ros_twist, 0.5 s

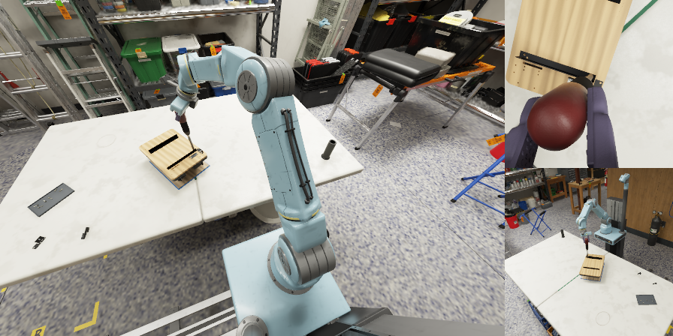R 677 222 304, 26 41 -88, 85 -52 1, 34. Base. Camera 11 159 700, 59 -21 -78, -34 -94 0

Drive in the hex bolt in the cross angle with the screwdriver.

twist: {linear: {x: 0.000, y: -0.002, z: 0.017}, angular: {x: 0.00, y: 0.00, z: 0.00}}
gripper: {position: 0.026}
cmd_vel: {linear: {x: 0.000, y: 0.000}, angular: {z: 0.000}}
